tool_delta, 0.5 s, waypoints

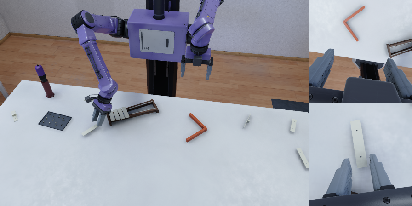R -307 998 839, -36 87 -34, -68 0 73, 34. L 165 680 826, 0 100 0, -99 0 17, 94. Base. Camera 1040, -1 72 70, 100 1 0

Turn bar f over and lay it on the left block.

R499502524500500501500 L499500500
